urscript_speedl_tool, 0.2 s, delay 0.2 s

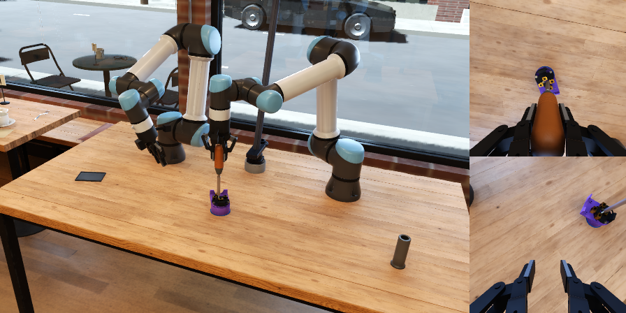R -266 731 1478, 35 93 12, 58 -12 -81, 40. L -31 665 1401, 1 100 1, -98 1 18, 35. Camera 1664, 2 43 90, 100 -4 0

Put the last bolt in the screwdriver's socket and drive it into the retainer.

speedl(in_tool([-0.015, -0.077, -0.050, 0.23, -0.55, -0.20]), a=5) # right
rq_move(136) # right
speedl(in_tool([0.000, 0.000, 0.000, 0.00, 0.00, 0.00]), a=5) # left
rq_move(181) # left
